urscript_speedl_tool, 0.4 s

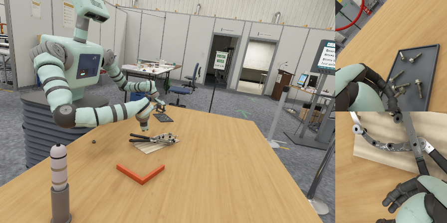R -74 371 934, -17 20 96, 17 97 -17, 19, tips 13 23 104, 20 55 105, 5 55 105. L 3 426 1282, 0 100 -2, -99 0 17, 0, tips 15 -34 89, 16 -45 91, 5 -38 53. Base. Camera 449, 4 30 95, 99 -14 0

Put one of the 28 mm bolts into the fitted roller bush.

speedl(in_tool([0.000, 0.000, 0.000, 0.00, 0.00, 0.00]), a=5) # right
rq_move(193) # right
set_thumb([0.000, 0.000, 0.000]) # right
set_index([0.000, 0.000, 0.000]) # right
set_middle([0.000, 0.000, 0.000]) # right
speedl(in_tool([0.151, 0.019, -0.018, 0.01, 0.18, -0.19]), a=5) # left
rq_move(255) # left
set_thumb([0.000, 0.000, 0.000]) # left
set_index([0.000, 0.004, -0.002]) # left
set_middle([0.000, 0.000, 0.000]) # left
set_base([0.000, 0.000, 0.000])
